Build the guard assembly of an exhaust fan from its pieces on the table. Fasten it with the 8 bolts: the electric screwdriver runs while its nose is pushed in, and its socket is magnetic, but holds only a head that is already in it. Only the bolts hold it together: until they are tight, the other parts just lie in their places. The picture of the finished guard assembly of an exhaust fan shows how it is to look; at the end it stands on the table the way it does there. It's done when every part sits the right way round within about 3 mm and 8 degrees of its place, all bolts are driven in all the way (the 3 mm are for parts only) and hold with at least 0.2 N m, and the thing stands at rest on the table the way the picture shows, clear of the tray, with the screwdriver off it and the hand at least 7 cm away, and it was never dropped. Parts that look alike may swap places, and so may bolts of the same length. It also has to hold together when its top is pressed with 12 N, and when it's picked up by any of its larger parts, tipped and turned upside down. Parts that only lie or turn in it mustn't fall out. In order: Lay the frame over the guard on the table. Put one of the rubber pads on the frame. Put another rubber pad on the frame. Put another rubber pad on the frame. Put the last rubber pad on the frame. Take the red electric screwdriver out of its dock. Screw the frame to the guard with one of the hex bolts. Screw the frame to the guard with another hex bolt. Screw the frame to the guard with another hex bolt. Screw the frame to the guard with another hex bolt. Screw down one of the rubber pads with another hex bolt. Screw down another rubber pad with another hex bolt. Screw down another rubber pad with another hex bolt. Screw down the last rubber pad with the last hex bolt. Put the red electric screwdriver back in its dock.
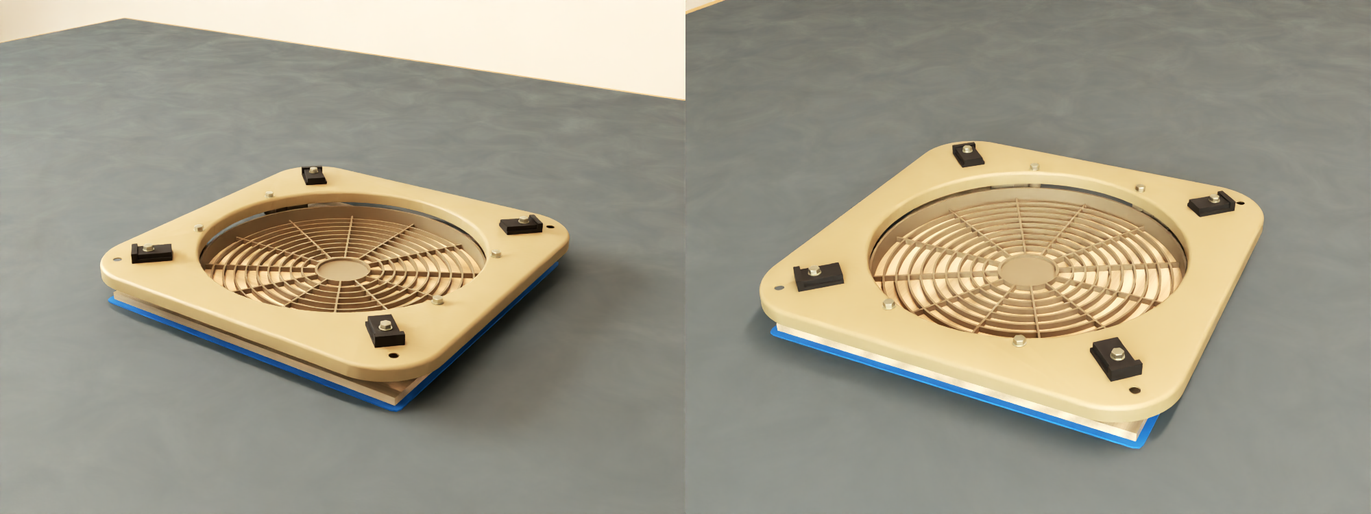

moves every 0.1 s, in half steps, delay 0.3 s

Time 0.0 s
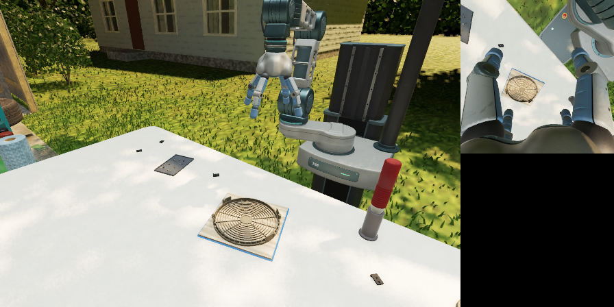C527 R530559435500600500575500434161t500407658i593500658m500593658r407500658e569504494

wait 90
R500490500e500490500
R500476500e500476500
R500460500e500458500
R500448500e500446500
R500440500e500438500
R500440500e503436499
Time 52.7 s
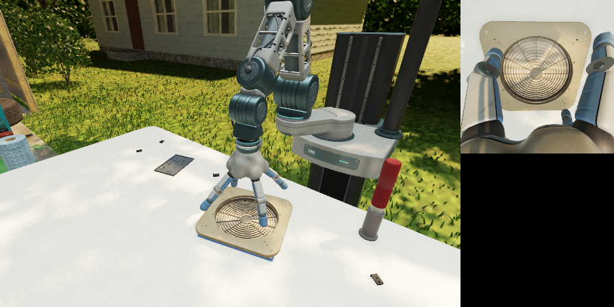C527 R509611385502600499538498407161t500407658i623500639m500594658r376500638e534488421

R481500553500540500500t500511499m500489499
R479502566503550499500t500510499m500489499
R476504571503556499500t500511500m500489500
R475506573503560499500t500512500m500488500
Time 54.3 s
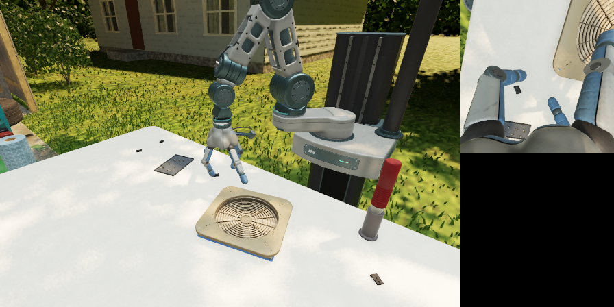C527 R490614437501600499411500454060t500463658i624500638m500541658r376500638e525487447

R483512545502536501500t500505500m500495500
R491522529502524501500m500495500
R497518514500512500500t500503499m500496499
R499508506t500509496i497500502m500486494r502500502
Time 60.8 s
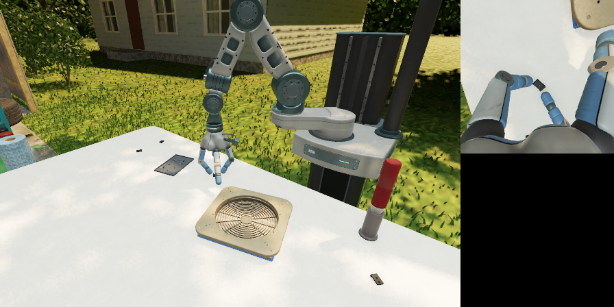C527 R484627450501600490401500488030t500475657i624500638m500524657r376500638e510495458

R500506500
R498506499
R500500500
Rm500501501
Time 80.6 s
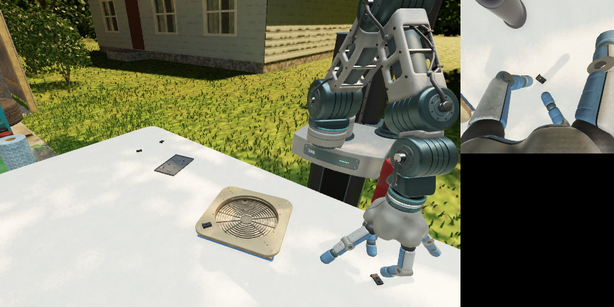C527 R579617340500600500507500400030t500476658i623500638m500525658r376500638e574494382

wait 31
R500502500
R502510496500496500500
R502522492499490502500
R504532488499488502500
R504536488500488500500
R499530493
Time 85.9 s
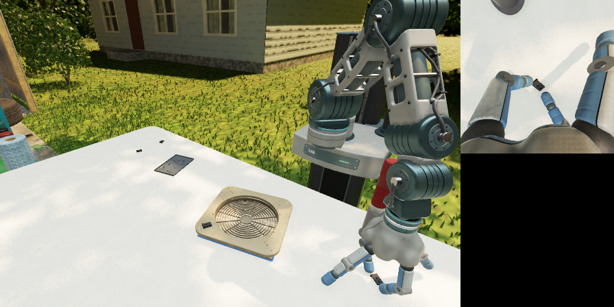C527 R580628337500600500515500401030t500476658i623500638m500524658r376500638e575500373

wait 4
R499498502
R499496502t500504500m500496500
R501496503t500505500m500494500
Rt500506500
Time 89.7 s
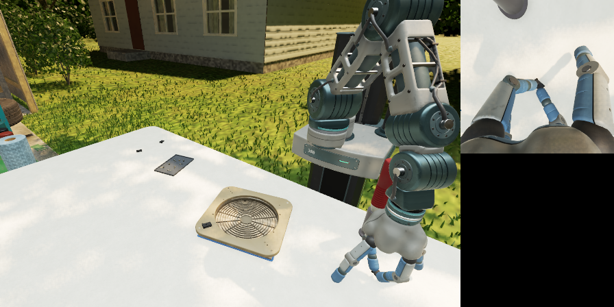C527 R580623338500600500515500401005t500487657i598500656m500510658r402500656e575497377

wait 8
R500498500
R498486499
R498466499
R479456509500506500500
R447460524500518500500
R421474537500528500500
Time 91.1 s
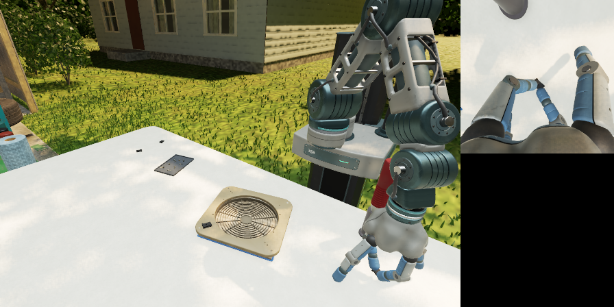C527 R580621337500600500515500401005t500487657i598500656m500510658r403500656e575497377

R411488543500530500500
R415496552502532501500
R422498562502532501500
R430498572502532501500
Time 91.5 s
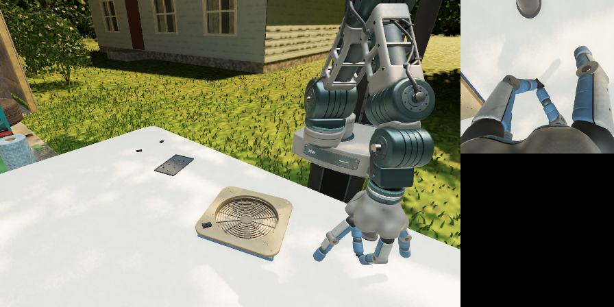C527 R566614344500600499499499400005t500487657i598500656m500510658r403500656e566491388

R435500576500532500500
R436500582500532500500
R434500585500532500500
R434500585502532501500e455492564
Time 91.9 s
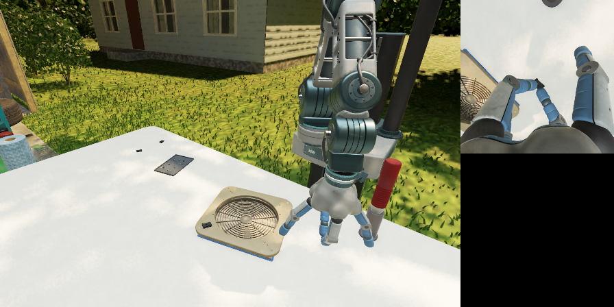C527 R551614358500600500476500403005t500487657i598500656m500510658r403500656e558488397

R438502583502532501500e448498568
R441502582502532501500
R442504580501532498500e456500565
R443506578501532498500e454504569
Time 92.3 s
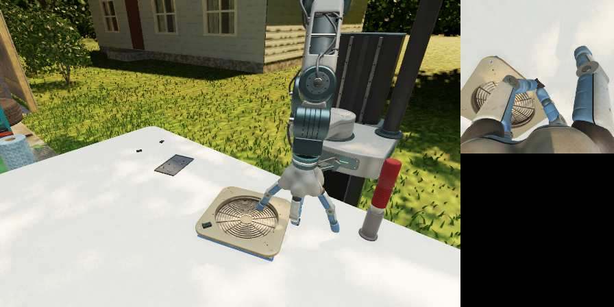C527 R537614375499600500454500411005t500487657i598500656m500510658r403500656e548486410

R437502580500532500500e457504572
R439498581500532500500e465502574
R440496579500530500500e471502575
R437496580500530500500e475504577
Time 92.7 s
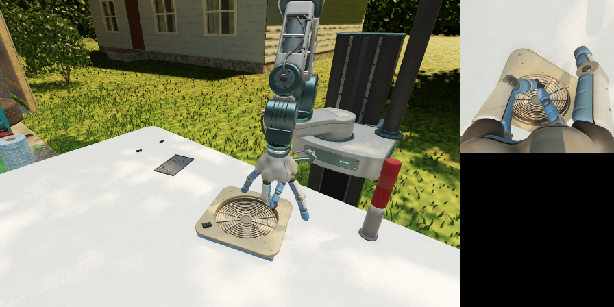C527 R524615392500600500435500424005t500487657i598500656m500510658r403500656e540487424

R439496581500532500500e477506574
R439496581500532500500e479508573
R437496580502532501500
R436496582502532501500
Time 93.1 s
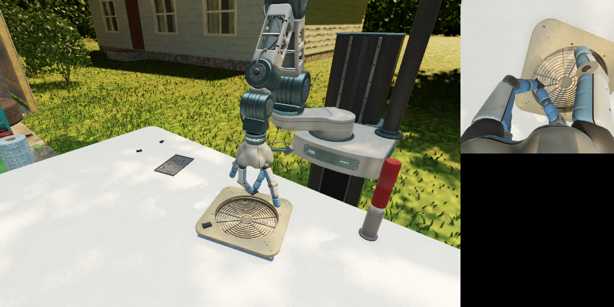C527 R512614409500600500419500441005t500487657i598500656m500510658r403500656e534488440

R437498580500532500500
R438500583500532500500
R438500583499532502500
R437500580501532503500
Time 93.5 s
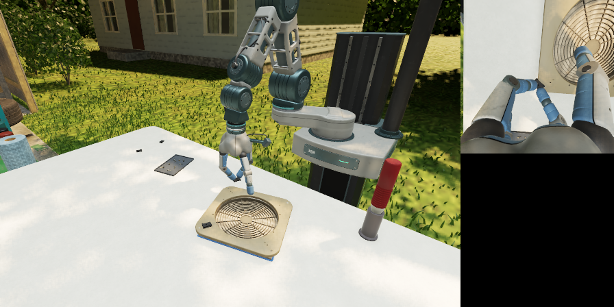C527 R500613423500600501409500458005t500487657i598500656m500510658r403500656e531488449

R438502578502532501500
R439500581500532500500
R438498583500532500500
R440496584502532501500
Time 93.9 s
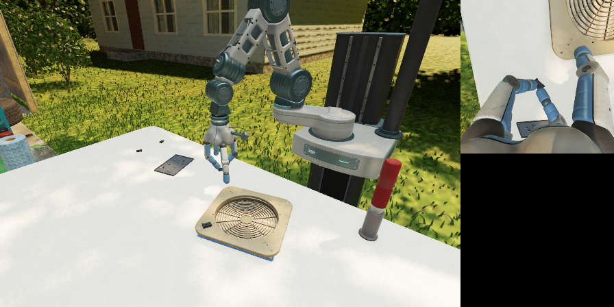C527 R486614442500600501401500483005t500487657i598500656m500510658r403500656e524490460

R442498580502532501500
R441500577501530503500
R439500581499530502500e472524544
R436500582500532500500
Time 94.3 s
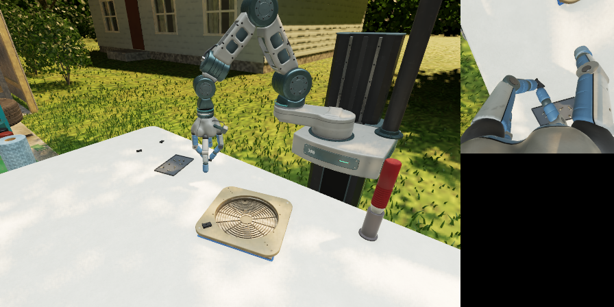C527 R473613459500600501400500507005t500487657i598500656m500510658r403500656e519493468

R434498581502532501500
R440506575502530501500
R449518566501526503500
R464532547499518502500
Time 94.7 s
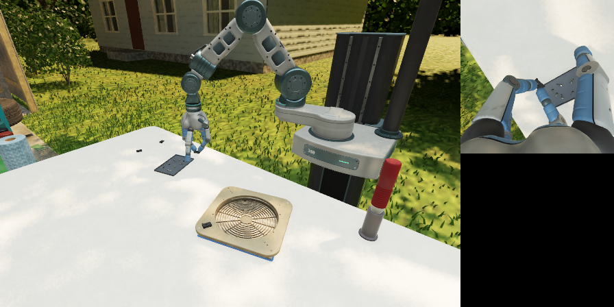C527 R462613474501600500403501526005t500487657i597500656m500510658r403500656e514497475

R483542520
R495536502502502501500
hold
hold
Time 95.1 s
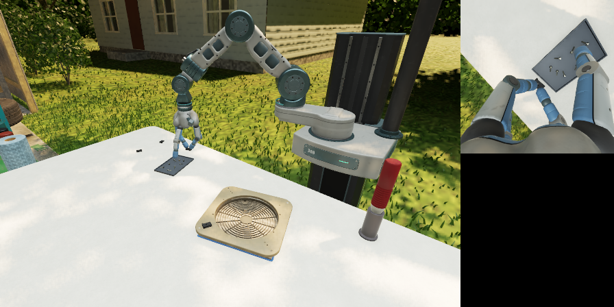C527 R452619486500600500409500541005t500487657i597500656m500510658r403500656e505505481

hold
hold
hold
hold
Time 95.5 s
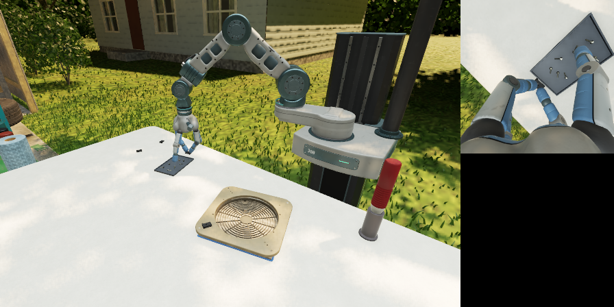C527 R452621486500600501409500542005t500487657i597500656m500510658r403500656e504506481

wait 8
R501502498
R501510498
R501518498
R500520500500502500500
R500516500
hold
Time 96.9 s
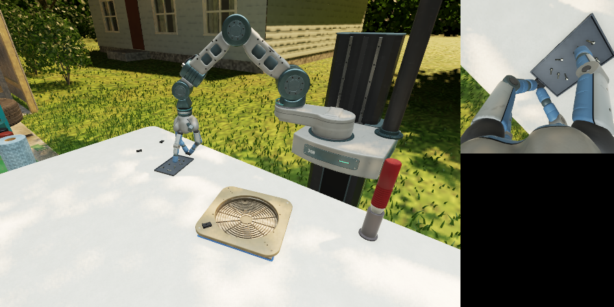C527 R452623485500600501409500542005t500487657i597500656m500510658r403500656e503507480

hold
hold
hold
hold
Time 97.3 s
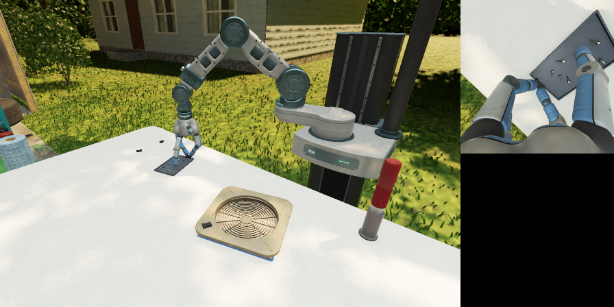C527 R452625485500600501409500542005t500487657i598500656m500510658r403500656e502508480

hold
Rt500510495i502500499m500483490r498500499
Rt500505497i511500494m500491494r489500494
Rt500500499i522500486m500501498r485500491
Rt500498501m500505500r476500484
Ri514500490m500506500r481500486
Rt500498501i510500492m500505501r488500491
R500498500r495500495
R502496501m500500501
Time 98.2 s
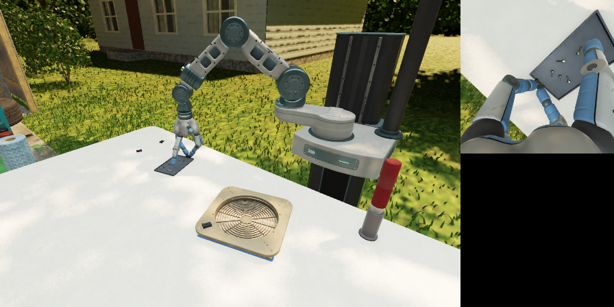C527 R452625485500600501409500542006t500487656i614500646m500511656r389500648e502508480

R502490501500518500500t500491500m500509500
R504484502498554499500
R504484502498578499500
R502490501500580500500t500497500e506494501
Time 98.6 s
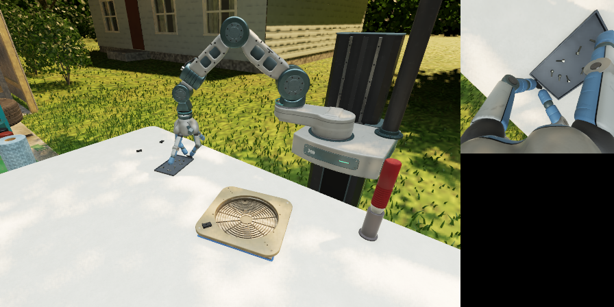C527 R452625486500600501410500543013t500485657i624500638m500516658r376500639e502507480

R502498501500574500500
R502500501500570500500
R502500501500568500500
R501500498500568500500
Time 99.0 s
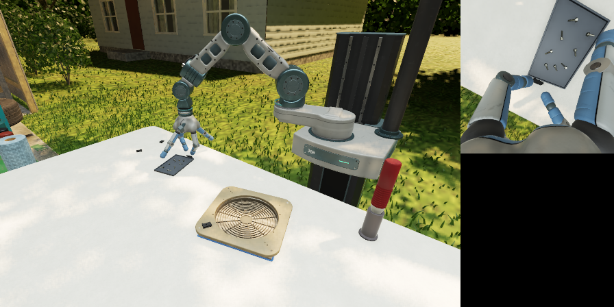C527 R453622486500600500443500582030t500476657i624500638m500524657r376500638e503506480

R502500501499570502500
R502502501500570500500
R502506501500566500500
R502512501500562500500
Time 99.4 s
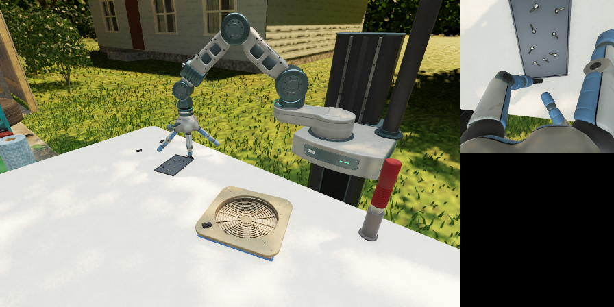C527 R453622486500600500484500599030t500476657i624500638m500525657r376500638e503505479

R501516503500548500500
R502524501500526500500
R503524499
hold
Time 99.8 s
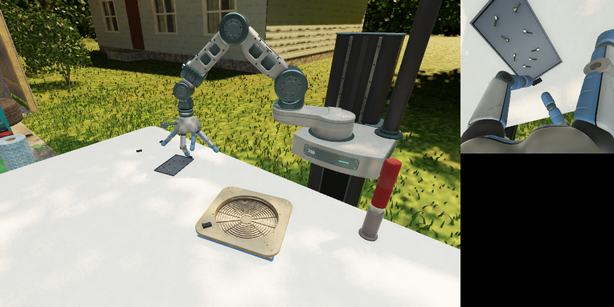C527 R453624486500600500536500593030t500476657i624500638m500525657r376500638e501506478

hold
hold
hold
Rt500499501
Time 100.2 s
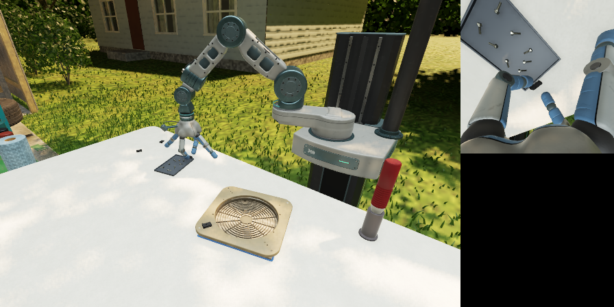C527 R454627486500600500543500590030t500476657i624500638m500525657r376500638e500507478

hold
R501500503
R502500505
R503500506t500499500
R503500506t500499500
R502498505
R501494507
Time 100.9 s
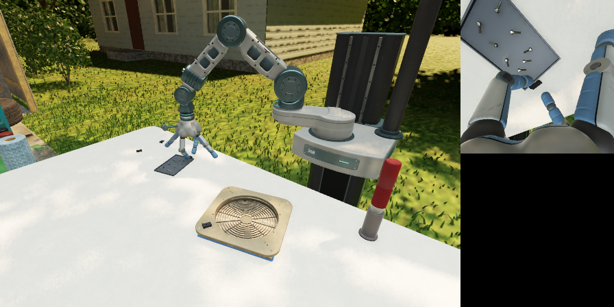C527 R454627487500600500542500591031t500475658i624500638m500525657r376500638e500507479

R501494507t500501500
R503494506
R503496506
R504498509
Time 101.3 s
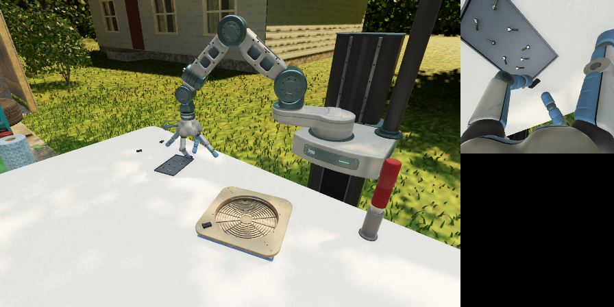C527 R454627488500600500542500591031t500475658i624500638m500525657r376500638e501507479

R504500509
R506498510
R506498510
R506502510
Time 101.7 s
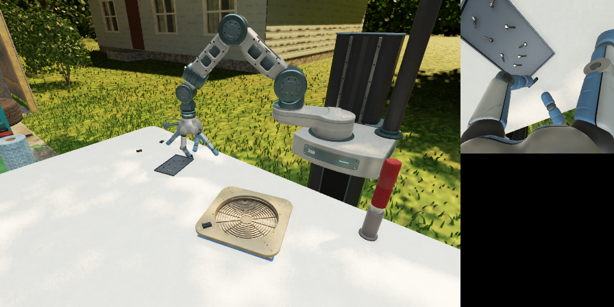C527 R455626489500600500542500591030t500475658i624500638m500525657r376500638e501506480

R504504509
R504502505
hold
hold
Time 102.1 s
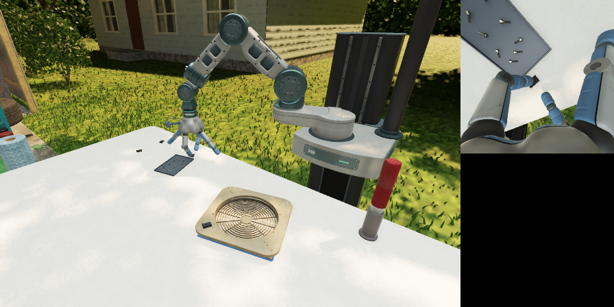C527 R456626492500600500542500591030t500475658i624500638m500525657r376500638e502506482

hold
hold
hold
R500494500500498500500
R500482500500490500500
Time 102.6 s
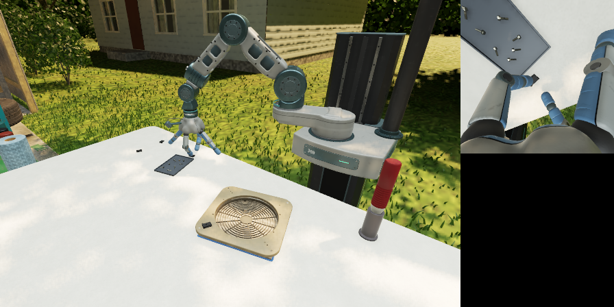C527 R456626492500600500542500591030t500475658i624500638m500525657r376500638e502506482

R501474498500478500500
R499476497500458500500
R499484497500442500500
R499490497500434500500e509498509
R499494497500434500500
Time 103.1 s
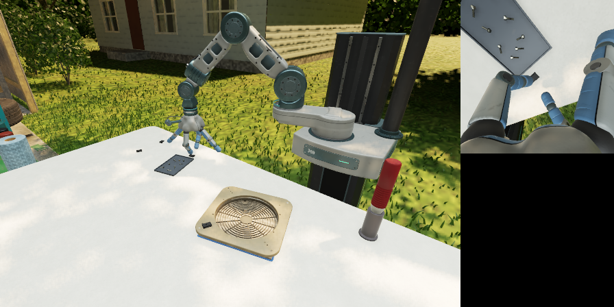C527 R457622492500600500532500595030t500475658i624500638m500525657r376500638e504504482

R501494498500434500500
R500496496500432500500
R500496496500432500500
R501494498500432500500
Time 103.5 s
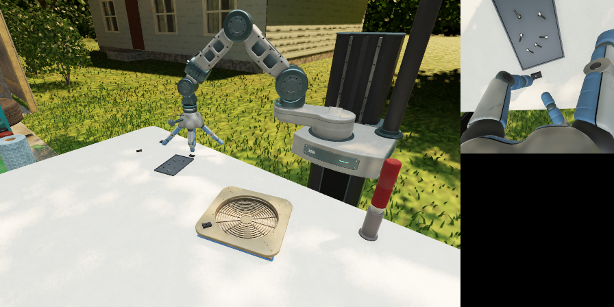C527 R456620492500600500491500600030t500475658i624500638m500525657r376500638e506503483

R501494498500434500500
R500494500500436500500
R499496497500442500500
R499498497500450500500
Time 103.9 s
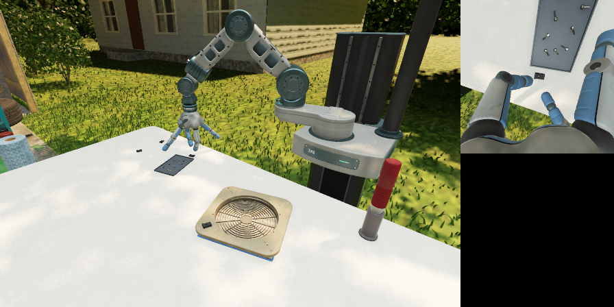C527 R456619491500600500445500583030t500475658i624500638m500525657r376500638e507503483

R501498498500460500500
R501498498500472500500
hold
R501500498
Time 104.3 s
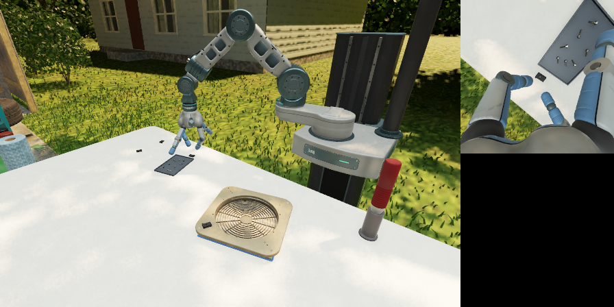C527 R456619490500600500413500550030t500475658i624500638m500525657r376500638e508503484

R500500500501500498500
hold
R500500500500500500500
hold
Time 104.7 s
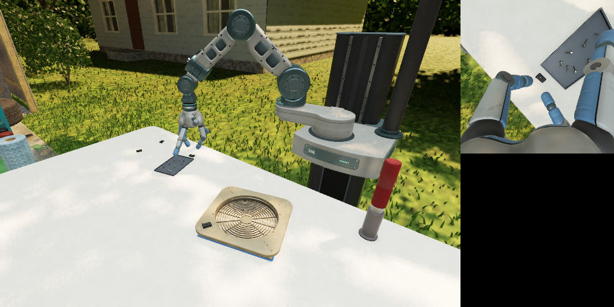C527 R457618490500600500409500542030t500475658i624500638m500525657r376500638e508503484

hold
hold
hold
hold
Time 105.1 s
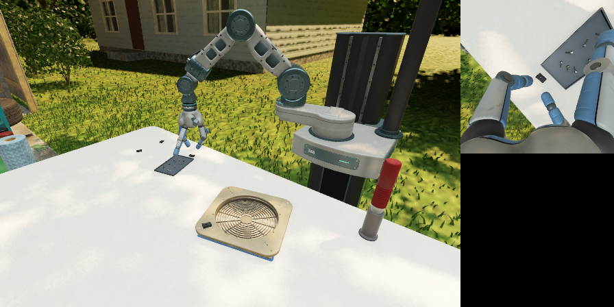C527 R457618490500600500409500542030t500475658i624500638m500525657r376500638e508503484

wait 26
R498504499
R494522494
R489538492
R488538493
R494528499
R499514502
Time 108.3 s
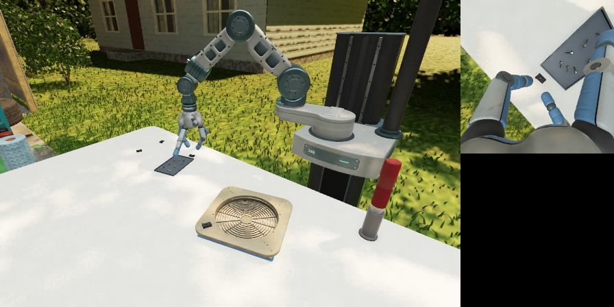C527 R456620490500600500409500542030t500476658i624500638m500525657r376500638e506504484

R500504500
hold
hold
R500500500500502500500
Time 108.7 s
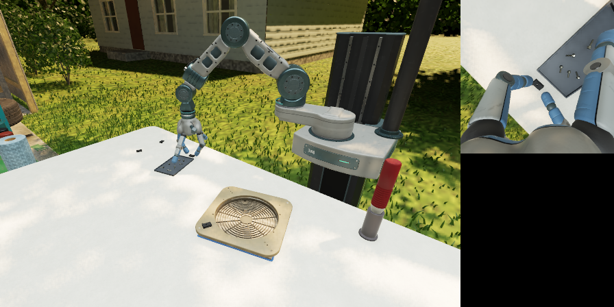C527 R454626489500600500409500542030t500475658i624500638m500525657r376500638e503508483

hold
R500502500
R500504500
R498506499
R500506500
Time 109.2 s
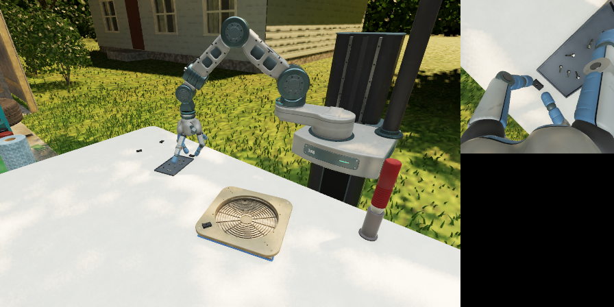C527 R454626489500600500410500543030t500475658i624500638m500525657r376500638e503508483

R500508500
R502508501
R500500500
hold
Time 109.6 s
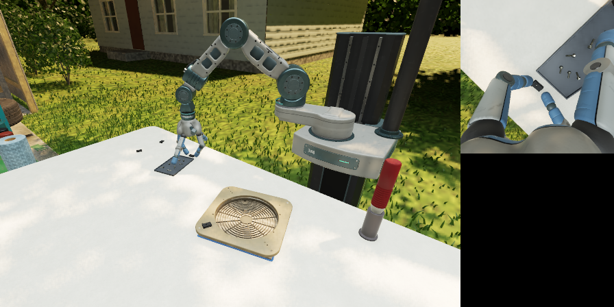C527 R454628489500600500410500543030t500475658i624500638m500525657r376500638e502509483

hold
hold
hold
hold
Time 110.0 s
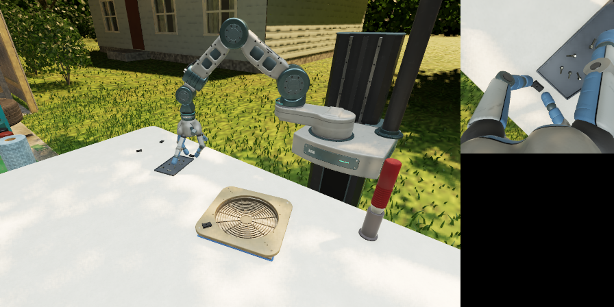C527 R454628489500600500410500543030t500476658i624500638m500525657r376500638e502509483

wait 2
R500498500
R500496500
R501496498t500505500m500495500
hold
R500498500t500506500
Rt500506500m500495500
Rt500506500m500495500
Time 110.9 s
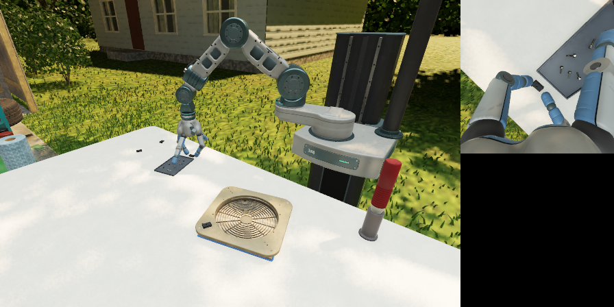C527 R455627489500600500410500543027t500478658i624500638m500523657r376500638e502508483

Rt500506500
Rt500506499m500495500
Rt500504500m500495500
Rt500500499m500495500
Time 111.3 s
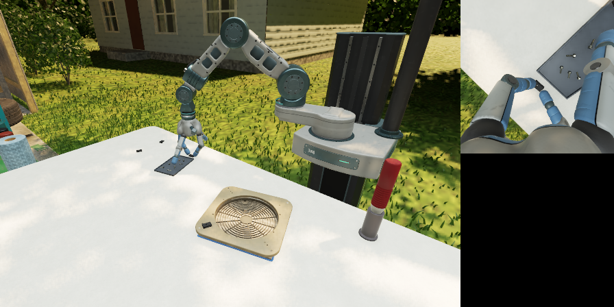C527 R455627489500600500410500543014t500485658i624500638m500517657r376500638e502508483

Rt500502499m500497499
Rt500507496i498500502m500491494r502500501
Rt500511495i494500505m500485491r505500505
Rt500511494i493500506m500483490r507500506
